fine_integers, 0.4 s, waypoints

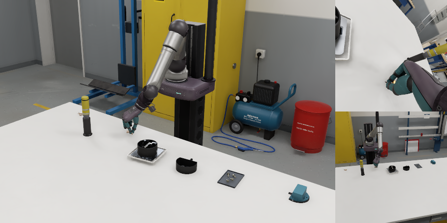R 539 57 30, -14 -11 -98, 86 -51 -6, 0, tips 15 39 125, 17 49 125, 7 44 66, -10 41 59, -22 40 54. Base. Camera 1855 1256 880, -74 -55 -38, -60 80 1
53910,5660,2979,26902,15412,-2705,0,1467,3853,12460,1691,4943,12496,660,4410,6608,-1039,4135,5889,-2153,4040,5379,0,0,0

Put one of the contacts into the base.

53960,5653,3685,26852,15377,-2779,0,1590,4589,12243,1764,4605,12348,657,4408,6685,-1059,4155,5845,-2055,4034,5472,-11,-2,0
